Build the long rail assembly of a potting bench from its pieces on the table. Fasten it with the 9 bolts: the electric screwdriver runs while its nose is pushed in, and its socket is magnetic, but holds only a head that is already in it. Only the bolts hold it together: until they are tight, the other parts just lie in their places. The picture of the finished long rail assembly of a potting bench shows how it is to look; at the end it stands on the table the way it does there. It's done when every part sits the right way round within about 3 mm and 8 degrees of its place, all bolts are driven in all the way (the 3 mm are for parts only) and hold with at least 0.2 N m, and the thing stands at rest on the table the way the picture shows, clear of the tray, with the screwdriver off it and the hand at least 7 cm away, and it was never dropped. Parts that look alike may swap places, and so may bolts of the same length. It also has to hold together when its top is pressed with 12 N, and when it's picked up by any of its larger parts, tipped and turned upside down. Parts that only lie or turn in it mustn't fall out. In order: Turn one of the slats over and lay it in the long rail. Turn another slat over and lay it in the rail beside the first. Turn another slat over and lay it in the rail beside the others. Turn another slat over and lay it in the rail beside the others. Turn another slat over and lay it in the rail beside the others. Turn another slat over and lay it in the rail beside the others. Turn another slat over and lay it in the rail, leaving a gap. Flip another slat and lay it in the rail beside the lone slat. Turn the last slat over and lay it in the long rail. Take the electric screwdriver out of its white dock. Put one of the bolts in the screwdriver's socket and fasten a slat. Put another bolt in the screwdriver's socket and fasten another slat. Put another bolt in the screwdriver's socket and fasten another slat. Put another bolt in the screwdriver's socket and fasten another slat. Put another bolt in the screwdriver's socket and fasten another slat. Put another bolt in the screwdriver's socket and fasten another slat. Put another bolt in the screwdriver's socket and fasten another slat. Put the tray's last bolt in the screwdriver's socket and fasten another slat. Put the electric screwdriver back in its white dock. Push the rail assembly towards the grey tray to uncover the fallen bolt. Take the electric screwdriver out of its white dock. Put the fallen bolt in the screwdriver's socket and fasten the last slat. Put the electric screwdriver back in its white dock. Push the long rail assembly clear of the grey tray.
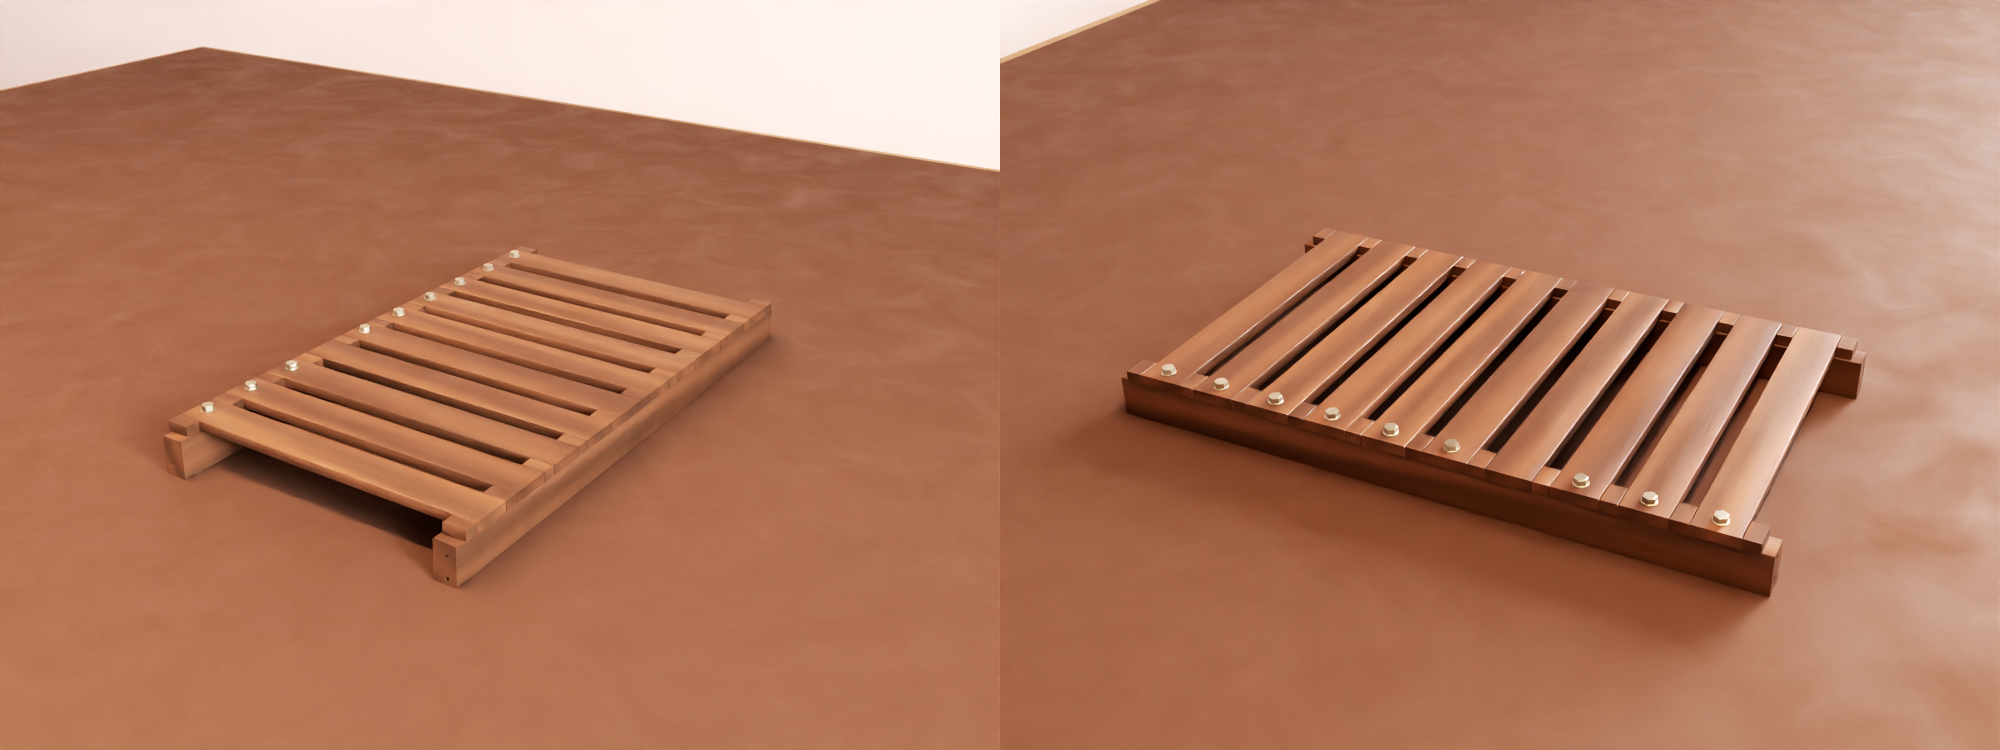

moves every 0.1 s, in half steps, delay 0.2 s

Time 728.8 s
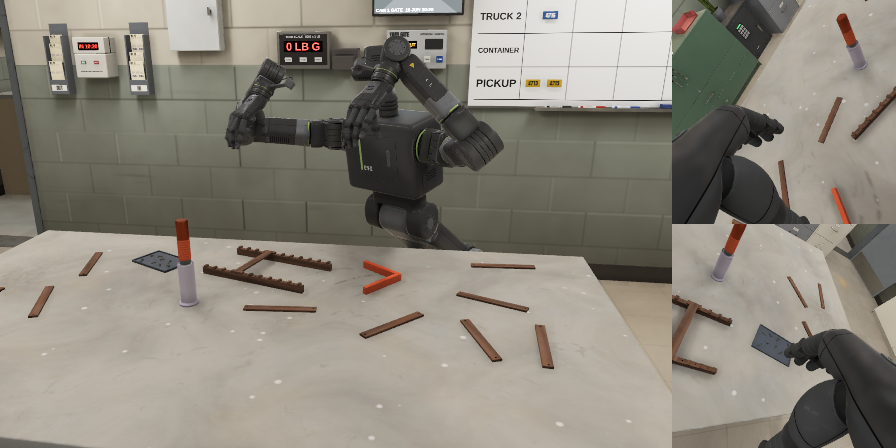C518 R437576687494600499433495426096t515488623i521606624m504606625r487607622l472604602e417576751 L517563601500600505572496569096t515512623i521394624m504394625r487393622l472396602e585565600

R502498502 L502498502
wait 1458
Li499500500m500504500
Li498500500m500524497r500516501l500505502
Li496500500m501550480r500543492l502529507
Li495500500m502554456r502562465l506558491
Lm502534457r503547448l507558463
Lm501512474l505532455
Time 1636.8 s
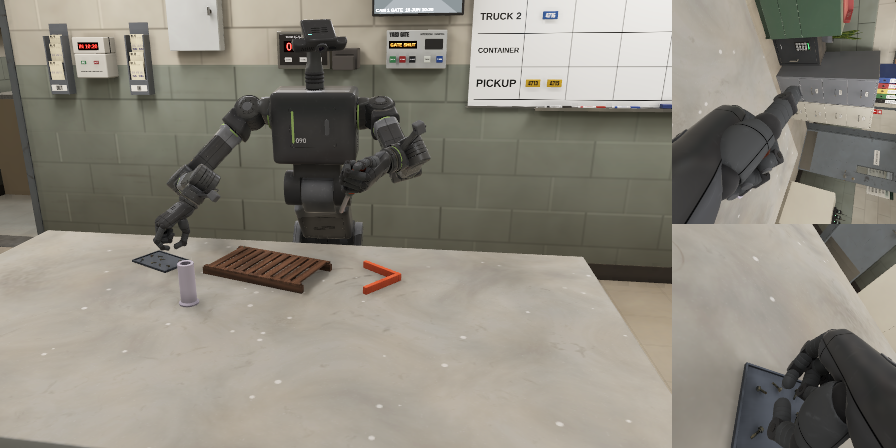C518 R386644637486599493422484440002t517534606i518560608m507543574r490540566l479539560e374617721 L494568565406467490510445583000t568406580i522457574m505463569r489464567l471455574e548590664

B503518490
B502510494
hold
hold
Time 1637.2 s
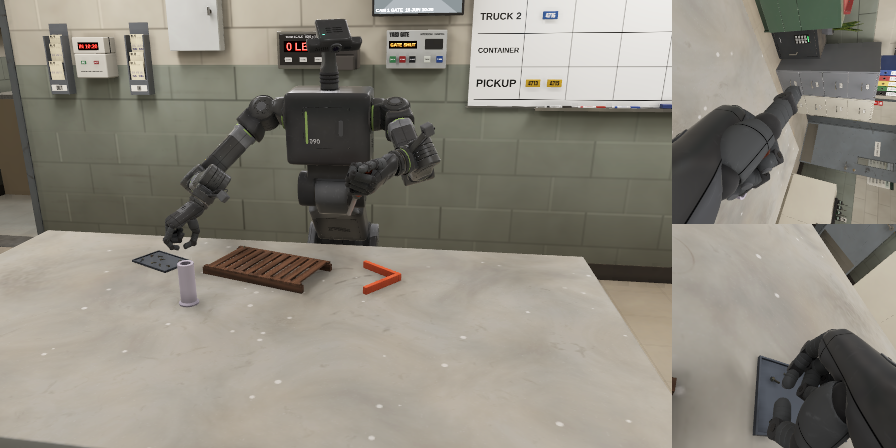C518 R392644638485599494419484443002t517534606i518560608m507543574r490540566l479539560e384617722 L496568561406467494514445583000t568406580i522457574m505463569r489464567l471455574e555590658

hold
hold
R502496500500500502500
hold
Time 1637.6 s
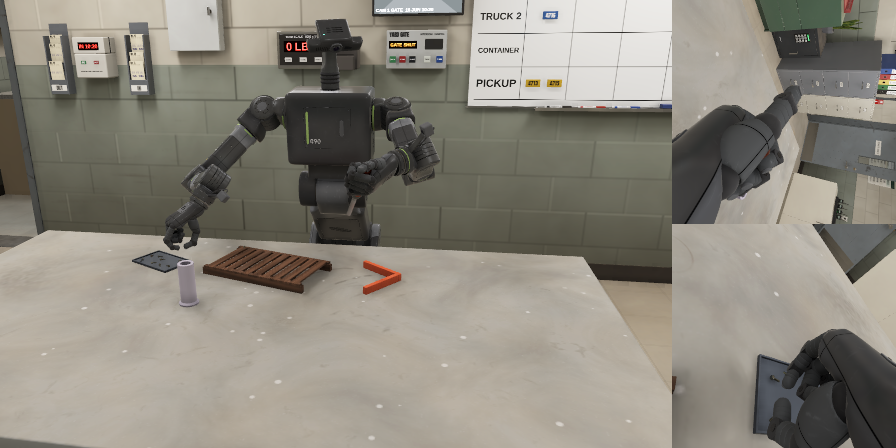C518 R391644638486599494419484444002t517534606i518560608m507543574r490540566l479539560e384617722 L496568561405468495514445583000t568406580i522457574m505463569r489464567l471455574e556590657

R502498502
hold
hold
hold
hold
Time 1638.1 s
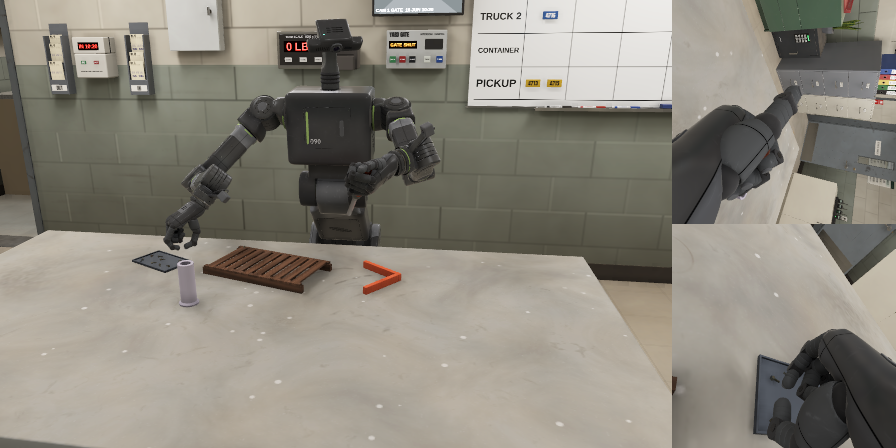C518 R392644638485599494419484444002t517534606i518560608m507543574r490540566l479539560e385617722 L496568561406468495514445583000t568406580i522457574m505463569r489464567l471455574e556590657

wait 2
Re494492497
Re478474495
Re467458492
Re465452490
Re469450490
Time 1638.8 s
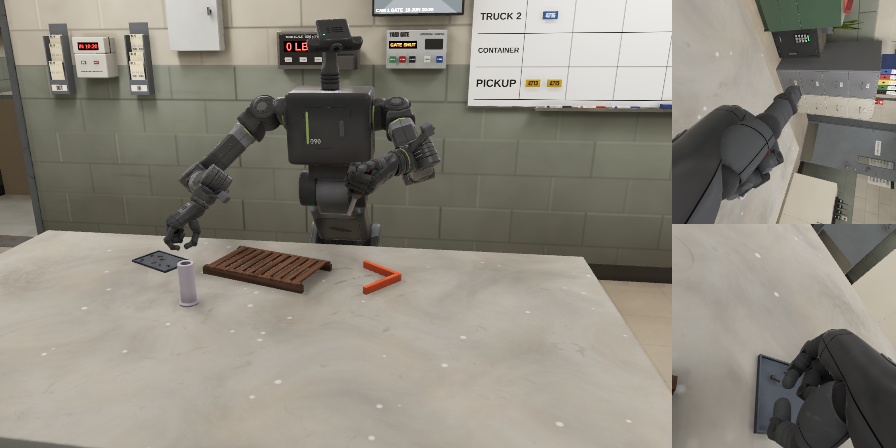C518 R392644638485599494419484444002t517534606i518560608m507543574r490540566l479539560e383614721 L496568561406468495514445583000t568406580i522457574m505463569r489464567l471455574e556590657

Re473450489
Re475452489
Re479456489
hold
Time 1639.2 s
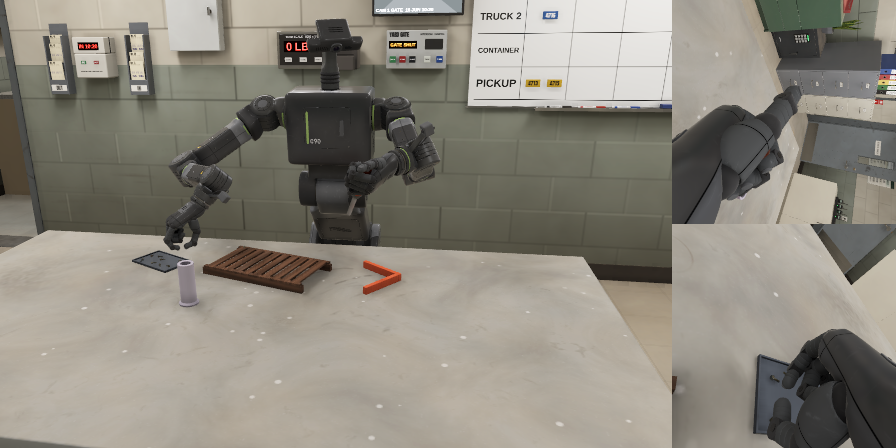C518 R392644638484599494419484444002t517534606i518560608m507543574r490540566l479539560e376604720 L496568561406468495514445583000t568406580i522457574m505463569r489464567l471455574e556590657

hold
hold
hold
hold
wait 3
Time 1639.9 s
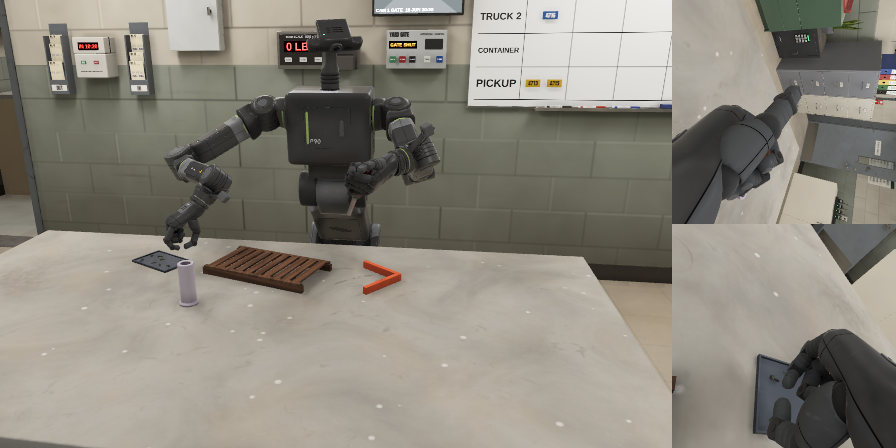C518 R392644638485599494419484444002t517534606i518560608m507543574r490540566l479539560e373598718 L496568561406468495514445583000t568406580i522457574m505463569r489464567l471455574e556590657

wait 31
R492504497
R481514492500498500500
R463530486
R450542480500496500500
R458542483e500502500
R479532491
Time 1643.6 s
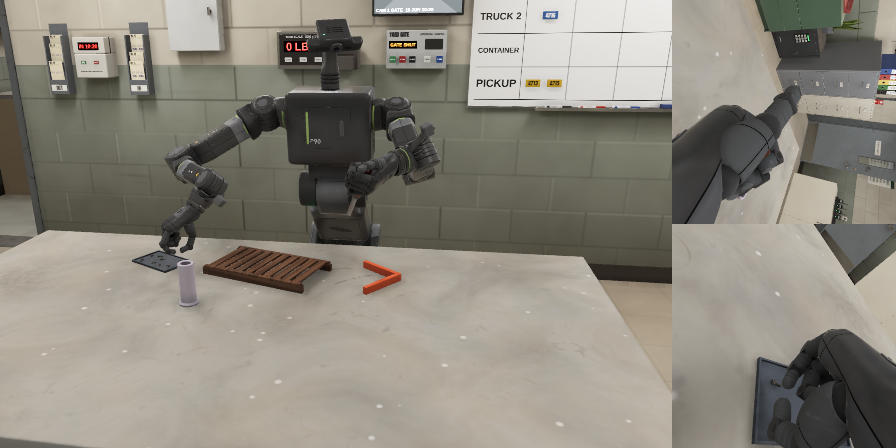C518 R388648636485599494419484443002t517534606i518560608m507543574r490540566l479539560e373599719 L496568561406468495514445583000t568406580i522457574m505463569r489464567l471455574e556590657

R494516497498500500500
hold
R502498502
hold
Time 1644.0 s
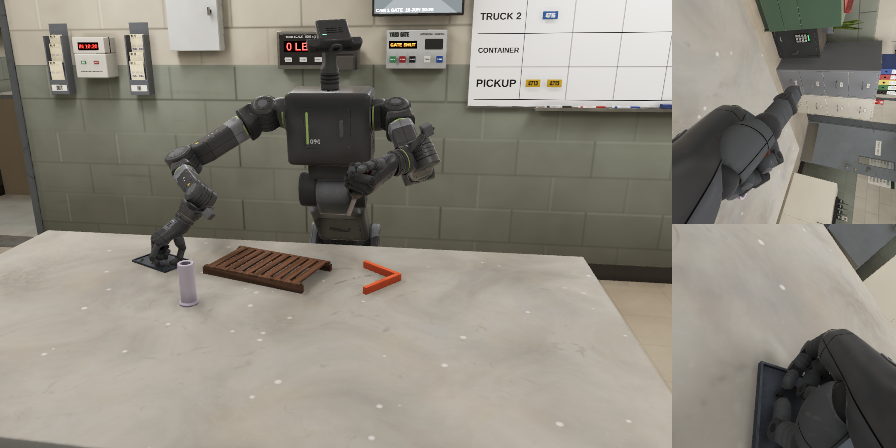C518 R382655633485599494420485442002t517534606i518560608m507543574r490540566l479539560e373600719 L496568561406468495514445582000t568406580i522457574m505463569r489464567l471455574e556590657

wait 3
Rt501500501
R502500502
hold
hold
Rt500501500i500498500
Rt500504500i501495500
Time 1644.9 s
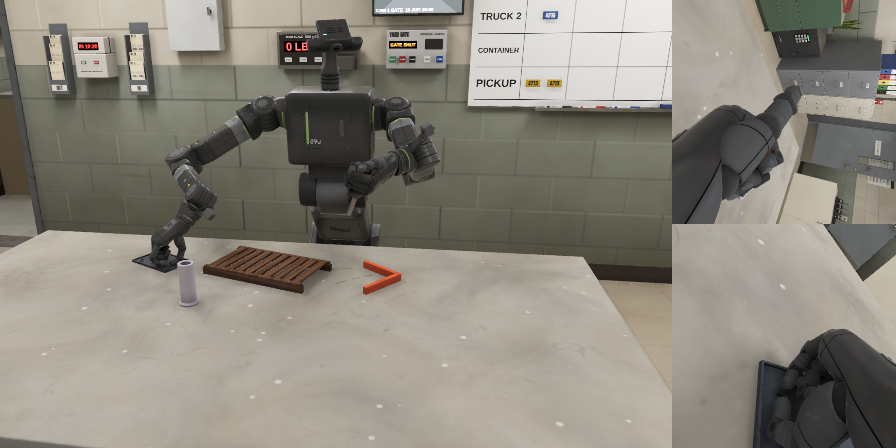C518 R382656633485599493420484442002t518535606i518560608m507543574r490540566l479539560e373600719 L496568561406468495514445583000t568406580i522457574m505463569r489464567l471455574e556590657

hold
Ri501495500
Ri500495500
hold
Rt500502501
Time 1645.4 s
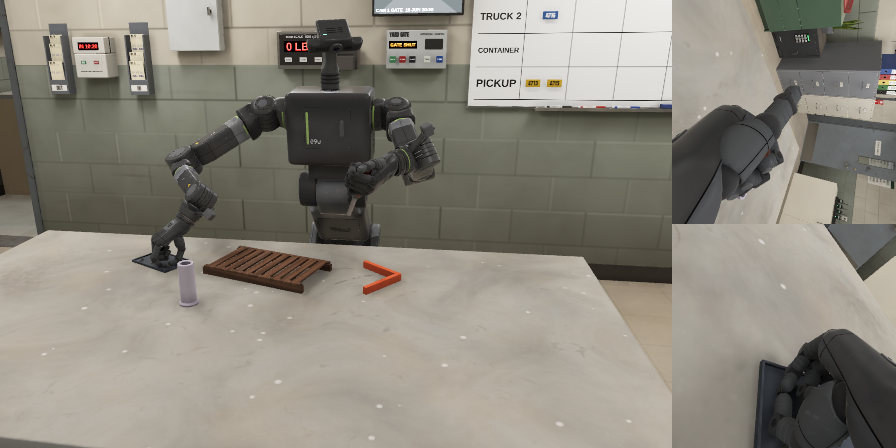C518 R382656633485599493420484442000t518539606i519555608m507543574r490540566l479539560e373600719 L496568561406468495514445583000t568406580i522457574m505463569r489464567l471455574e556590657

Rt500500499i500499499l500500499
Rt501503498i501496498m500500497r500500497l500500498
Ri501496497l501500497
Rt500504498i501495497m500500497r500500497
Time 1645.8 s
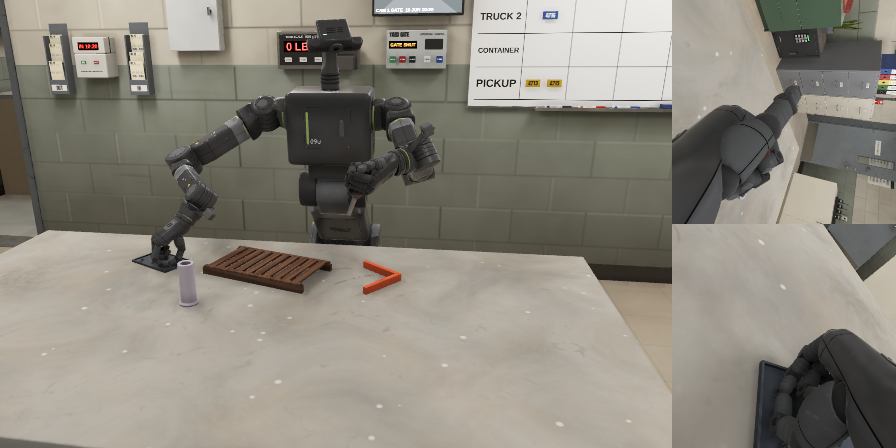C518 R382656633485599493420484442000t518539606i519553608m507543574r490540566l479539560e373600719 L496568561406468495514445583000t568406580i522457574m505463569r489464567l471455574e556590657

Rm500500497r500500497l501501497
Ri501496498m500500497r500500497
Rt500503499m500500497r500500497l500500498
Rm500500497r500500497l500500498
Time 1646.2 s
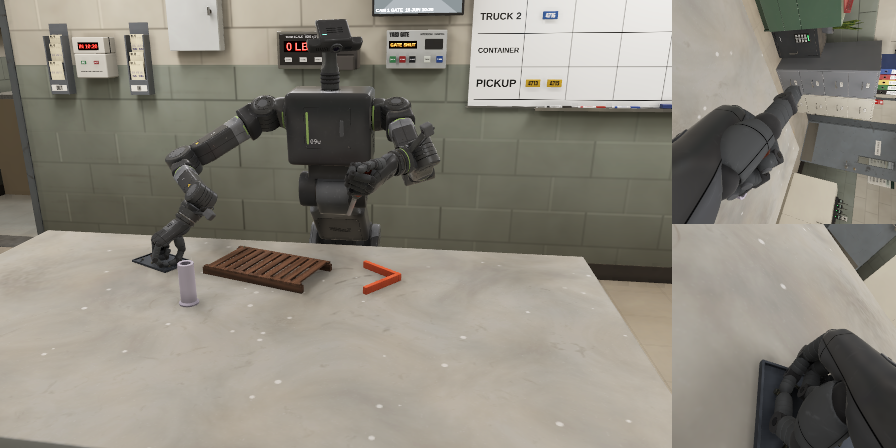C518 R382656633485599493420484442000t518539605i519552608m507543571r490540563l479539557e373600719 L496568561406468495514445583000t568406580i522457574m505463569r489464567l471455574e556590657

Rm500500497r500501498e542576517
Rm500501498l500501499
Rm500501498r500501499l500501499
Rr500501499
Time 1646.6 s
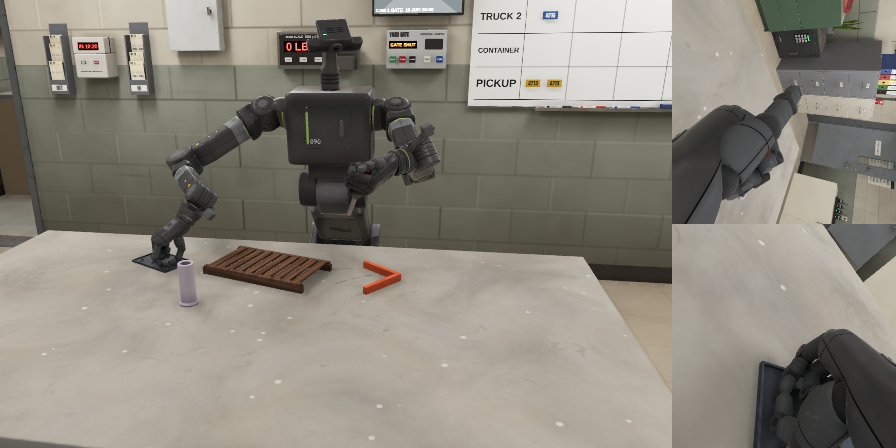C518 R382655633485599493421484441000t517539606i520552608m507543567r490540559l479540554e375604720 L496568561406468495514445583000t568406580i522457574m505463569r489464567l471455574e556590657

Rr500501498l500501499
Rm500501499l500501499
Rm500501498r499501498l500501499
Rl500500499
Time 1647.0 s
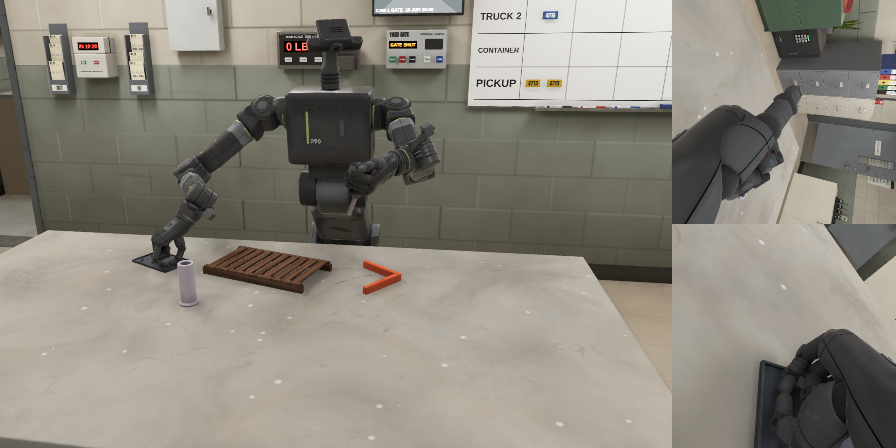C518 R382656633486599493420484442000t517539606i520552608m507544565r490542558l479541553e378609722 L496568561406468495514445583000t568406580i522457574m505463569r489464567l471455574e556590657

R500498502l500500499
R500496502
R500492502t501504499
R500484502t501504498
R504478500
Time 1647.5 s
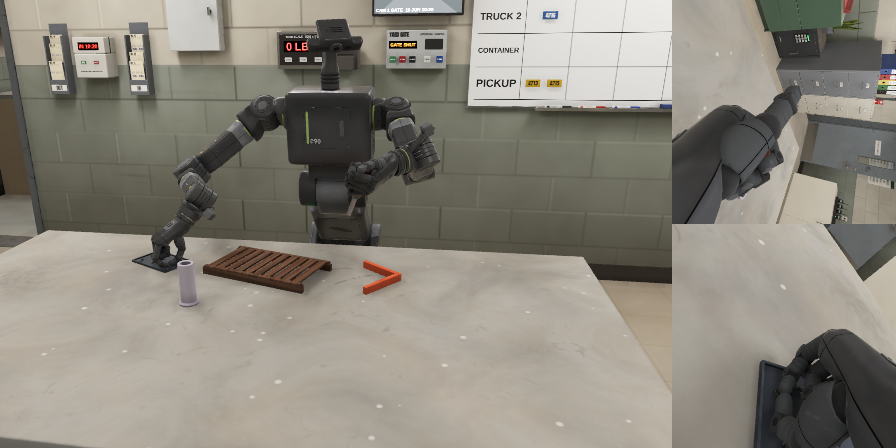C518 R382656633485599493420484442000t517539606i520552608m507545563r490542556l478542551e378609722 L496568561406468495514445583000t568406580i522457574m505463569r489464567l471455574e556590657

R518480498499498492500
R539484494498498484500
R561480491497498473500
R580476489498496466500t501504498
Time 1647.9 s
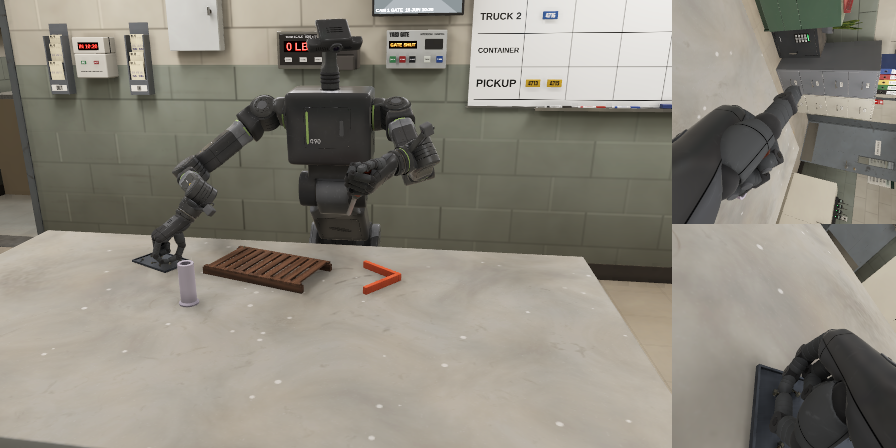C518 R383653633487599493420486442000t518539606i520552608m507545563r490542556l478542551e378609721 L496568561406468495514445583000t568406580i522457574m505463569r489464567l471455574e556590657

R588476488498494462500
R590478488496494461500
R588478488496496461500e518510482
R588480488496496461500
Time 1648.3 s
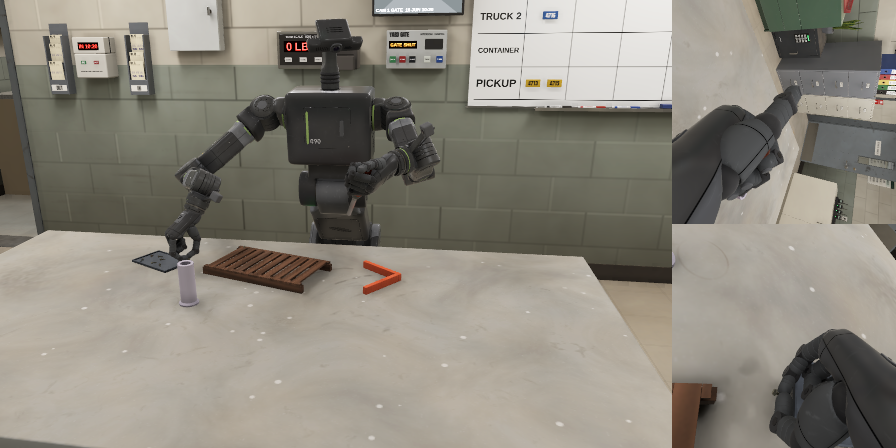C518 R399648631510599492420503440000t518539606i520552608m507545563r490542556l478542551e381611719 L496568561406468495514445583000t568406580i522457574m505463569r489464567l471455574e556590657

R592480487496496461500
R592480487498494462500
R592478485498494462500
R589478482496496461500
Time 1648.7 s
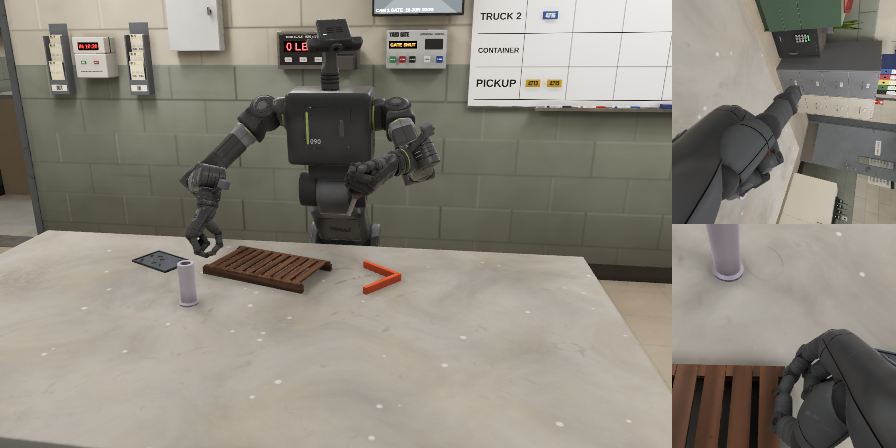C518 R418643628537592490426523437000t518539606i520552608m507545563r490542556l478542551e386613715 L496568561406468495514445582000t568406580i522457574m505463569r489464567l471455574e556590657

R589480482496496461500
R588480484496494461500
R588480486496496461500e538516484
R588482488496496461500
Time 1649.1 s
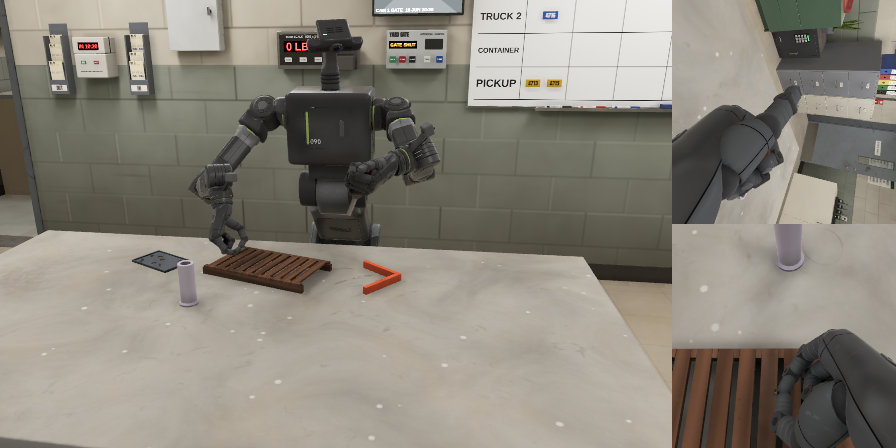C518 R438638624562578491438542434000t518539606i520552608m507545563r490542556l478542551e394618711 L496568561406468495514445583000t568406580i522457574m505463569r489464567l471455574e556590657

R588482488496496461500
R592482487496494461500
R593482483496496461500
R593482483496496461500t502504498
